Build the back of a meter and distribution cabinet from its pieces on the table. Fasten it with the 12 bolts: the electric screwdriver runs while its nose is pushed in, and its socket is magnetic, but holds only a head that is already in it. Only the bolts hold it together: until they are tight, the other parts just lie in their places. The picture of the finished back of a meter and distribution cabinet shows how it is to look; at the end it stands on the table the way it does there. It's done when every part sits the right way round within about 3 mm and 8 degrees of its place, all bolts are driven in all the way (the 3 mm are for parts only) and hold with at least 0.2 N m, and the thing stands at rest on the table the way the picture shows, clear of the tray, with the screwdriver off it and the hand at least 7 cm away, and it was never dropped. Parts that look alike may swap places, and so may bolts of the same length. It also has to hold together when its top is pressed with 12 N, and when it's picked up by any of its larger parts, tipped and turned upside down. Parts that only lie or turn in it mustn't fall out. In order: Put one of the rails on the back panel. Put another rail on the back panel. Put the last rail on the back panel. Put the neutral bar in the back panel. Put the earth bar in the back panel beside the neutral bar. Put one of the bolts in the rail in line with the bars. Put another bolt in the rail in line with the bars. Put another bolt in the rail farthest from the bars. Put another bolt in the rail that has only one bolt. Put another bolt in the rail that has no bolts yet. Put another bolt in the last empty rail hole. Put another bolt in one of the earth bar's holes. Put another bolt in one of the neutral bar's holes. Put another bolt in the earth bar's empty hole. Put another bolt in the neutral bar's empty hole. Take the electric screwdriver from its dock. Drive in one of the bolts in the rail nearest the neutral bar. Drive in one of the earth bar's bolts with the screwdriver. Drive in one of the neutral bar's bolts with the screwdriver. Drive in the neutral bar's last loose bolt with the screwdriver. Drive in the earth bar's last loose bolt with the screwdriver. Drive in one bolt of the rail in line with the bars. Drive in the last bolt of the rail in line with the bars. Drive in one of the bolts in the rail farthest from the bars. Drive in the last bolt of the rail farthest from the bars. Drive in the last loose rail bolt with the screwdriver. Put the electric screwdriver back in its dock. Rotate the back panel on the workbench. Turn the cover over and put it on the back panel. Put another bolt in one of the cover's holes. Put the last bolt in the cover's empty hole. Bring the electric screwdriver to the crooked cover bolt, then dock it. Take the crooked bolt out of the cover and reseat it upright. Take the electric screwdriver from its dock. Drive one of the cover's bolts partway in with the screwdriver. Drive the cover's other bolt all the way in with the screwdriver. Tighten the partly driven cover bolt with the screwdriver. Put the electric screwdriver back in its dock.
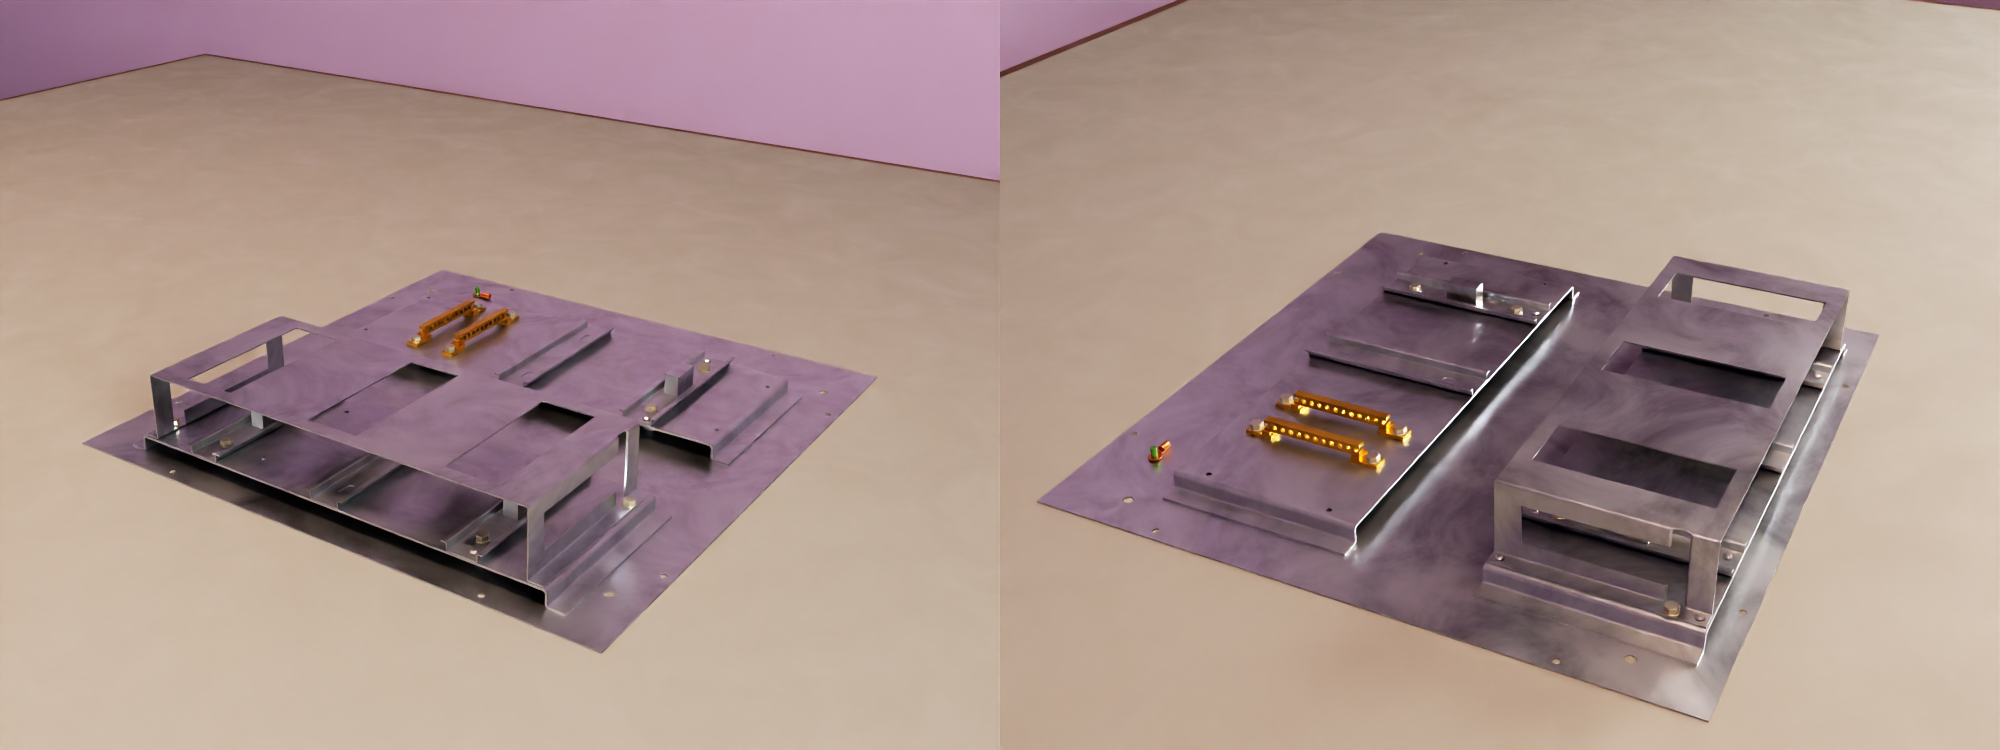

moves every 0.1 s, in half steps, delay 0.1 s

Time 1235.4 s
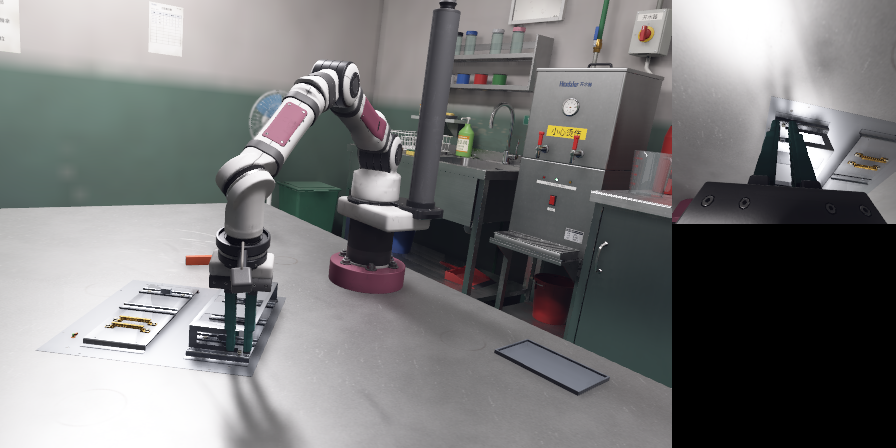C513 R471586421498598520400499495012

R495454518502502500500
R491458541502504500500
R487464563504506500500
R486468581506506498500
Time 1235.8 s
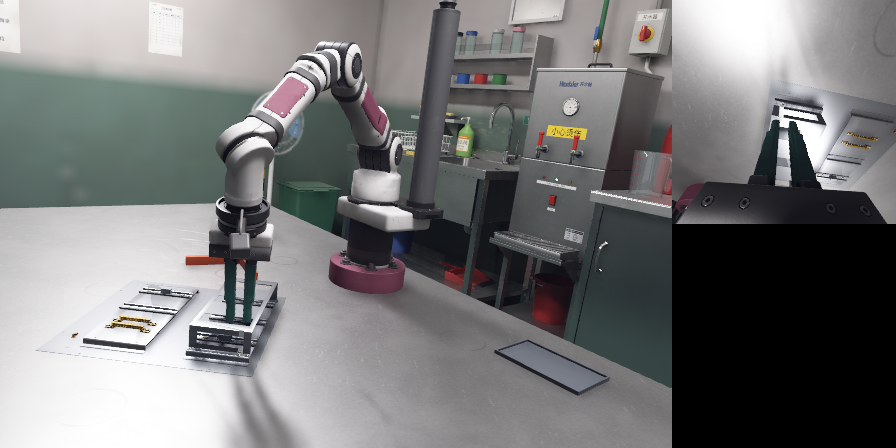C513 R469577427498598520400499497012

R487470589506506498504
R489472593506508498500
R489476593506508498500
R487480593508506499500
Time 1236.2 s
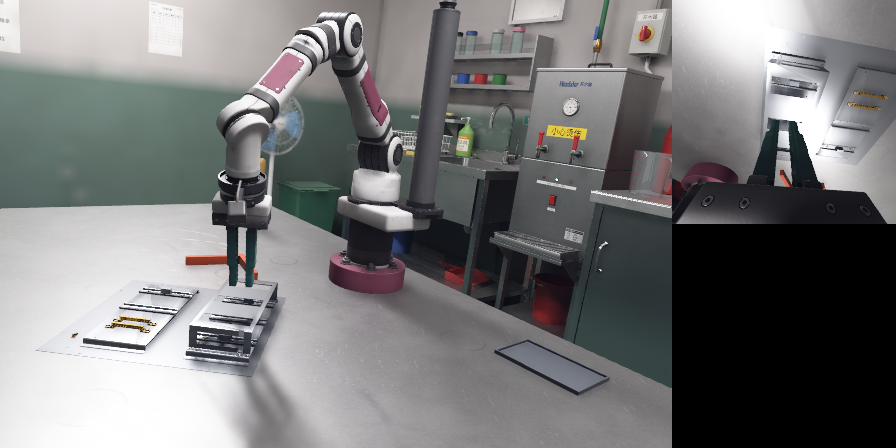C513 R467571446500597523400500502016

R485480595508506499503
R485478597508508499500
R485474599508508501505
R485472597508508501500
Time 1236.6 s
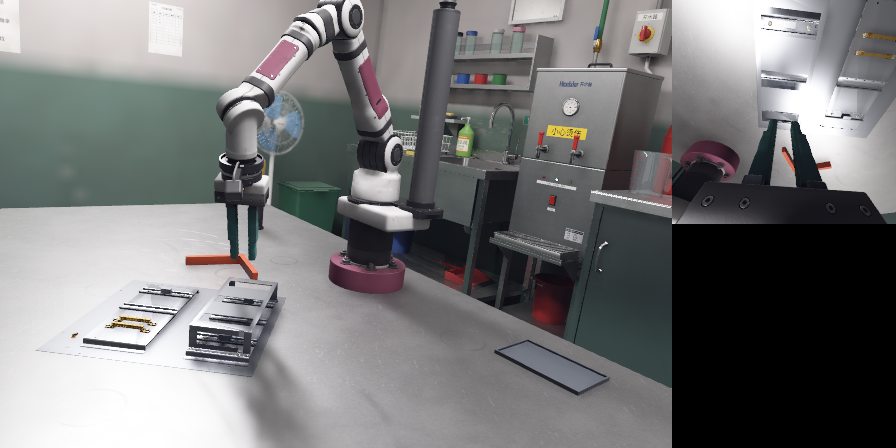C513 R464567464502597526400501507019

R485472597508508499505
R487476599508506499500
R487478597508506499505
R487480595508508499500
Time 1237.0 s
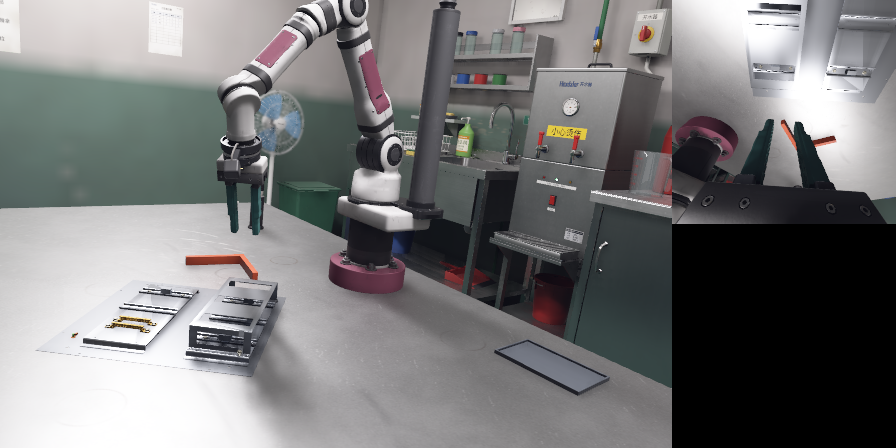C513 R461561485504596529401501512029

R489482597508508499504
R487482597508506501500
R483482595508506501505
R483484595508506499500
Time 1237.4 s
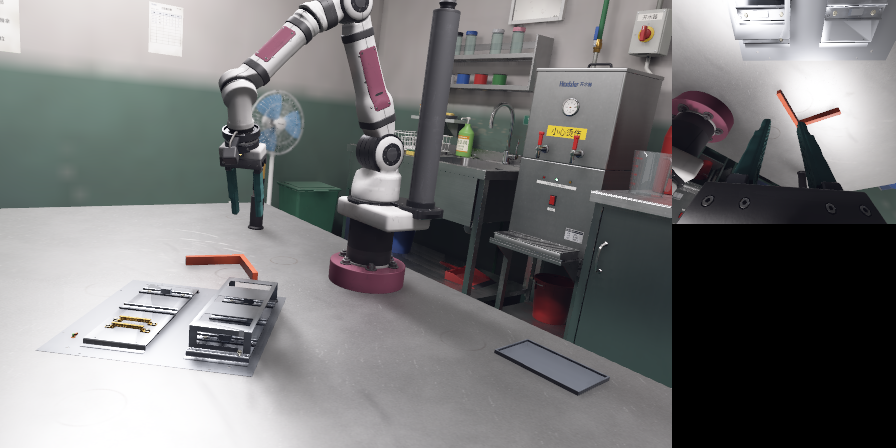C513 R458556509507595532402501518043

R487486599508508499505
R488484601508508501500
R488484601508506501504
R487484599508506499500
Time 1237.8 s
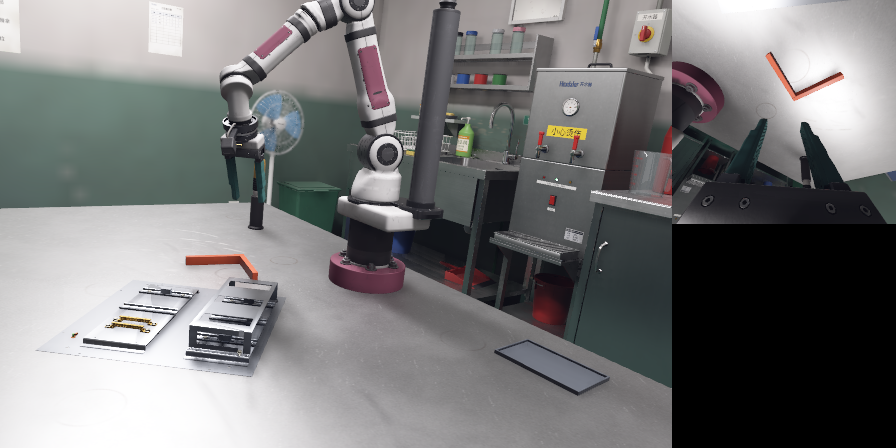C513 R456553527509594534403501523048

R485484597508506499504
R485484597508506499500
R483486597508506499500
R483486597508508501500
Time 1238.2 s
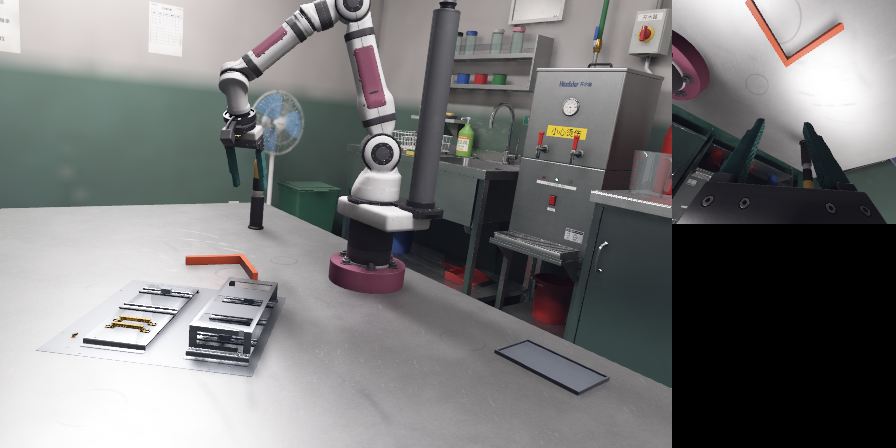C513 R452549551512592536404501529056

R485486597508508501500
R486486601510506499500
R488488605510506499505
R490490608508508501500
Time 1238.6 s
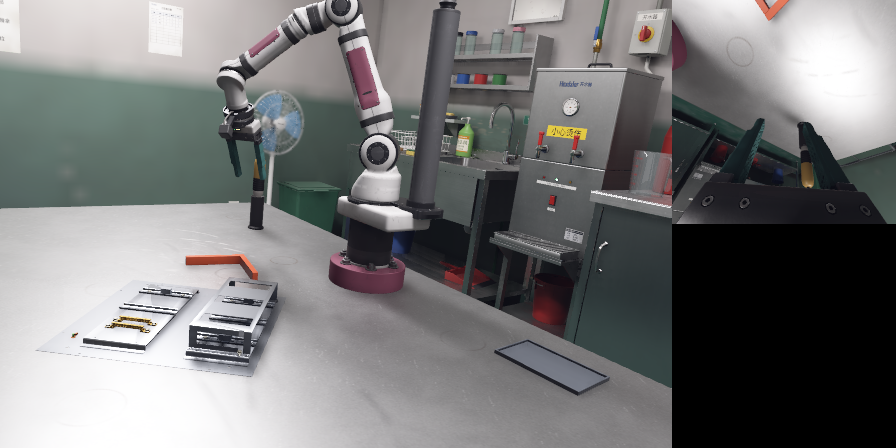C513 R449547572515591539406501534056

R488490607508508501500
R486490607508506499500
R484490609508506499497
R486492607508508499500
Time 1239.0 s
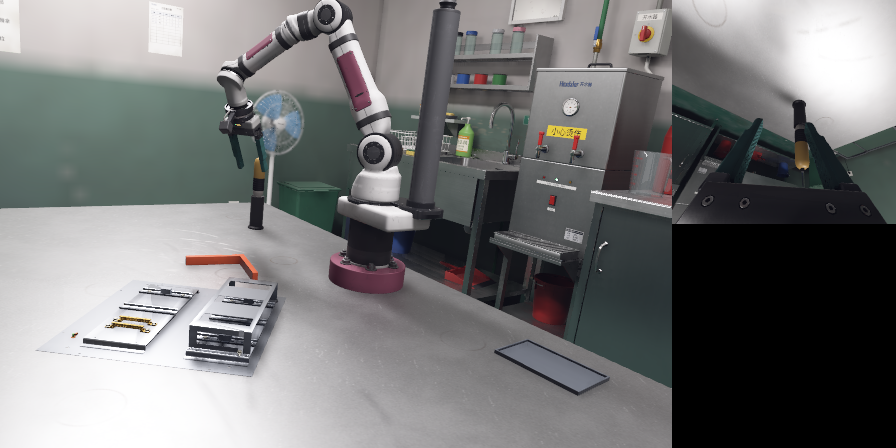C513 R447545595518589541408500540061

R488494603508506501500
R491502590508504501500
R495512570506504500500
R496518548
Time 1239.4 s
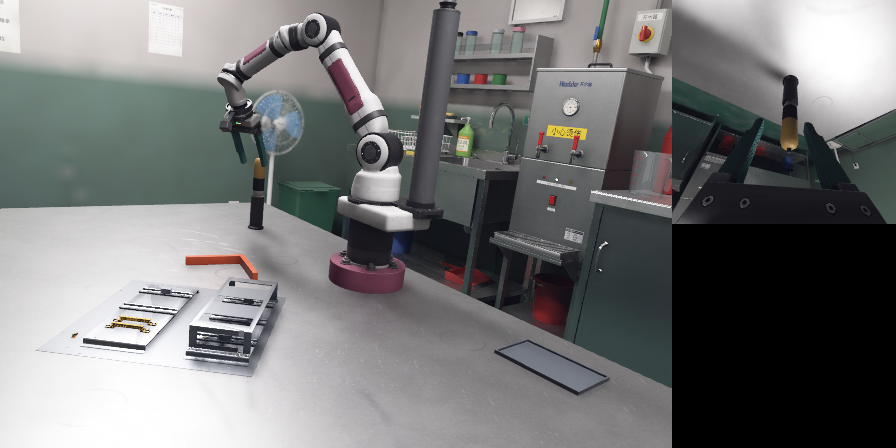C513 R445544615521588543410499544058

R500520528504500500500
R501518514
R500512506
hold
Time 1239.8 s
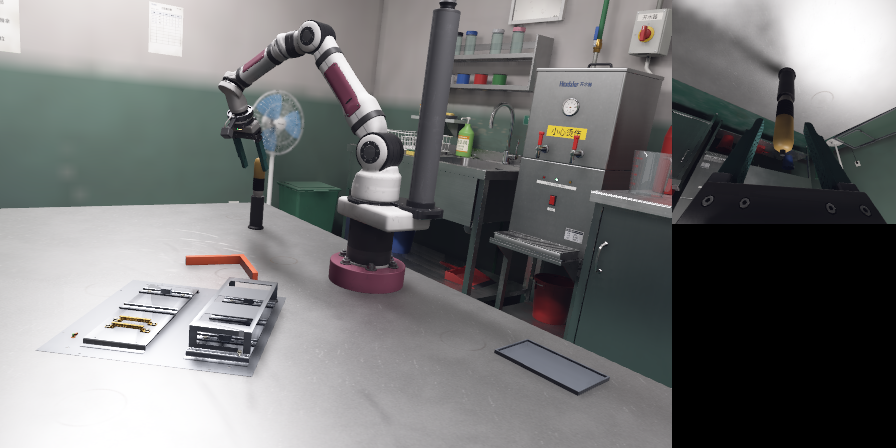C513 R445548620521587544411499545058

hold
hold
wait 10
R500504502
R502508504
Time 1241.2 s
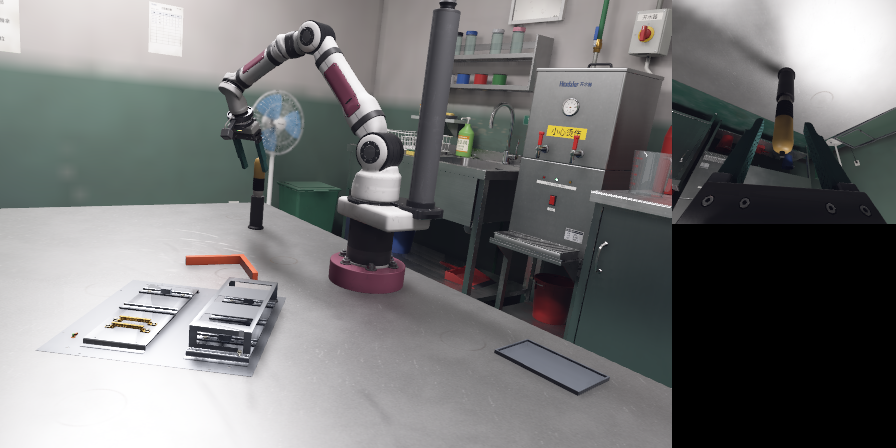C513 R445549620521587545411498545058

R503516508
R507524513
R509532517
R508540521
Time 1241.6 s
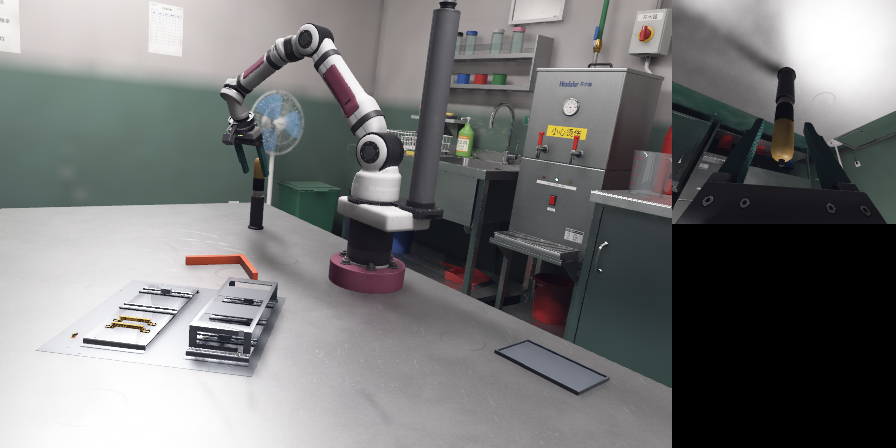C513 R446553623521587545411498545058

R508542521
R508540521
R509536519
R507528515
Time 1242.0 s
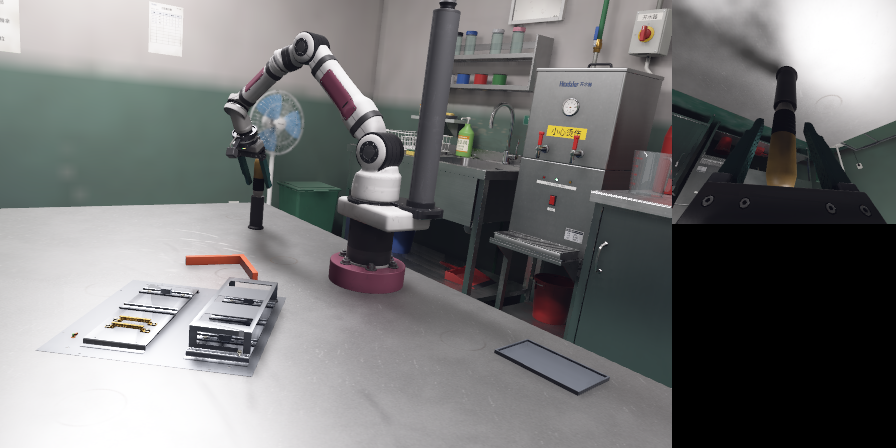C513 R448562627521587545411499545058

R505518510
R504512506
R502506502
R500502502
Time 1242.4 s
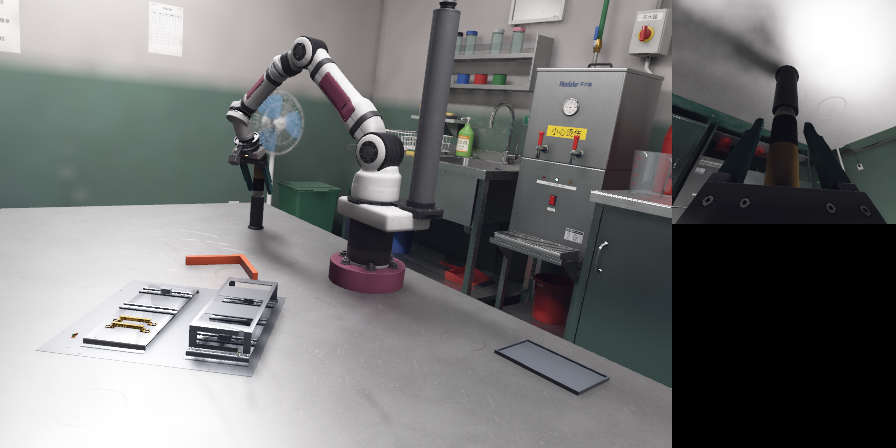C513 R449566629521587545411499545058

hold
R500500500500500500460
R500500500500500500460
R500500500500500500460
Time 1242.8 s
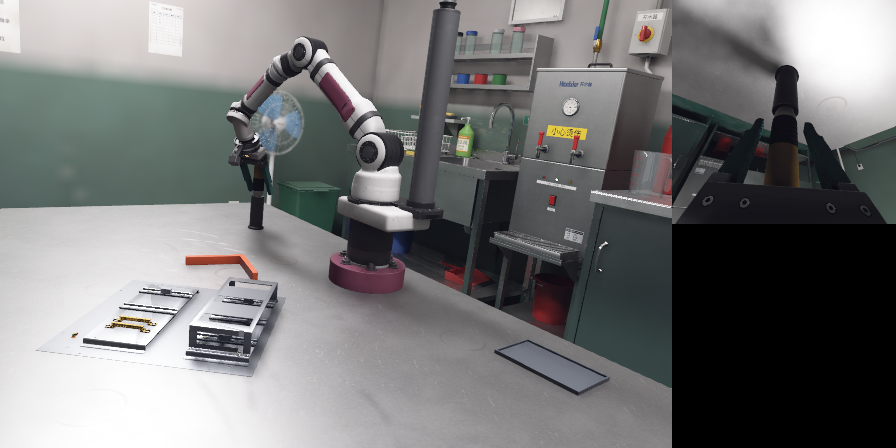C513 R449566629521587545411498545058

R500500500500500500460
R500500500500500500463
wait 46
R500494500
R500486500
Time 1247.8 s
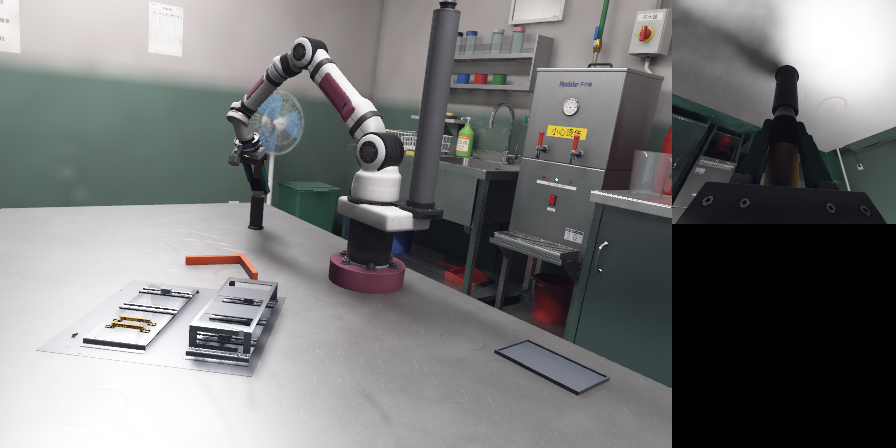C513 R449566629521587545411499545033

R500470500
R500454500
R500444500
R500440500
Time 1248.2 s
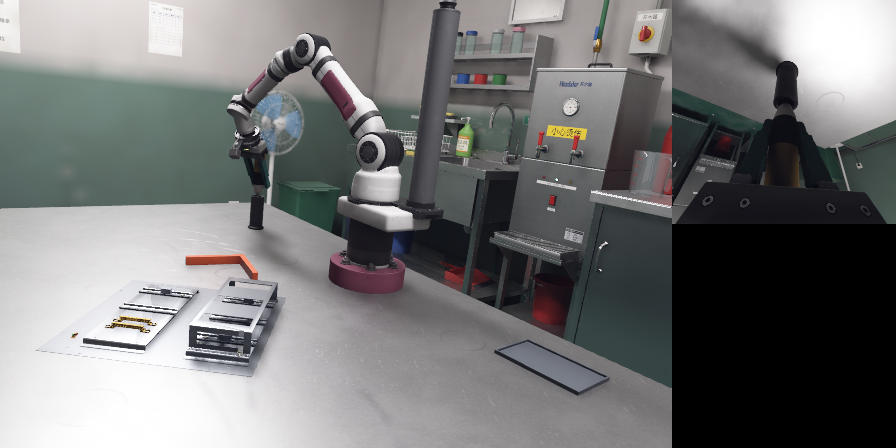C513 R449562629521587545411498545033

R500438500
R500438500
R500438500
R500438500500500498500
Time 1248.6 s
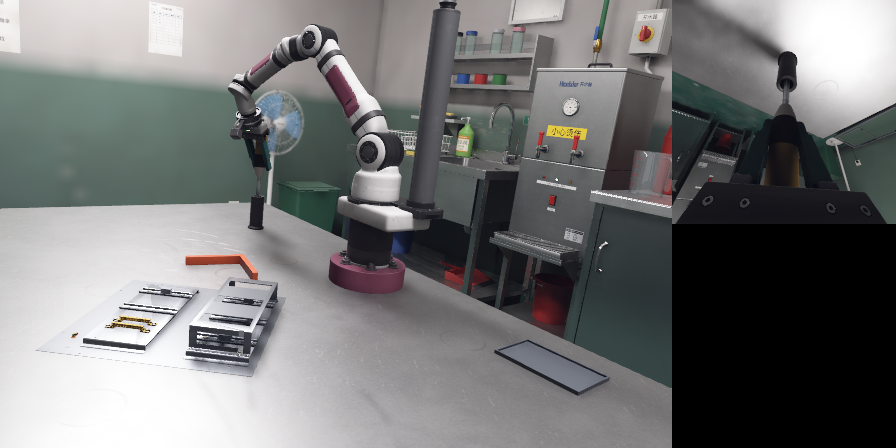C513 R449547629521587544411498545033

R500448496498496498500
R499458490496492498500
R499474480492486495500
R500486470488480493500
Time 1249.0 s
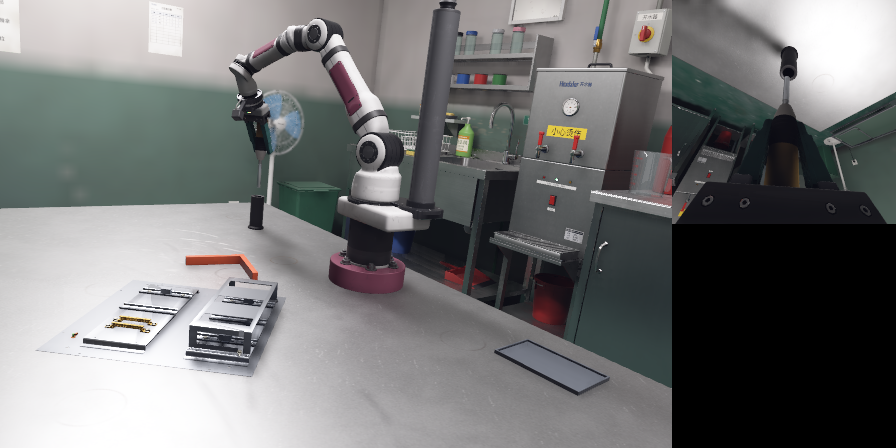C513 R449536628520588544409500542033

R501496464485474491500
R501500462483472491500
R501504460483472491500
R501502458485472491500
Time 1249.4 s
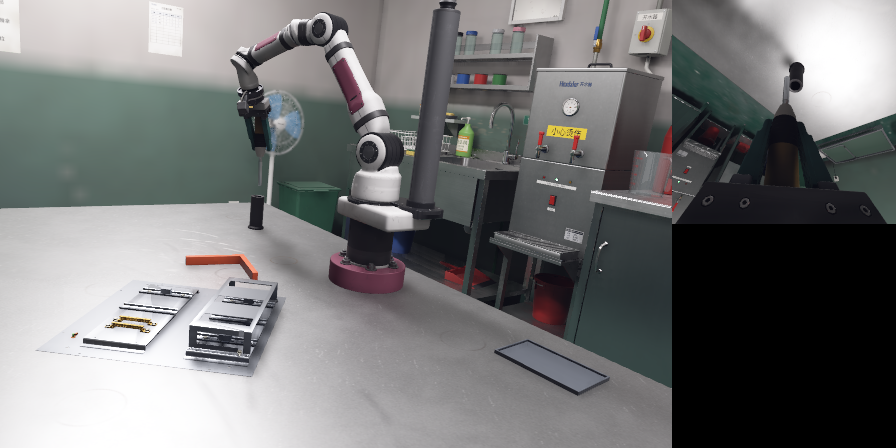C513 R449534621518591538403509524033

R501504458484472493500
R501504460482470493500
R501502460482470493500
R501502458484470493500
